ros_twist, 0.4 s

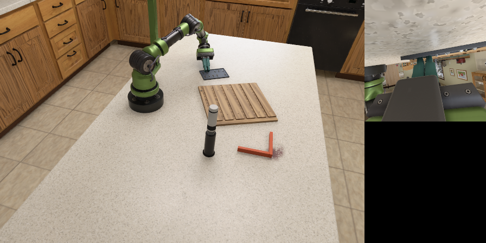R 216 364 22, 34 -78 -53, 91 40 0, 6. Camera 465 -930 772, -22 72 -66, 95 30 1

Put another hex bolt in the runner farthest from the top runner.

twist: {linear: {x: 0.016, y: -0.014, z: 0.049}, angular: {x: 0.06, y: 0.02, z: -0.05}}
gripper: {position: 0.000}
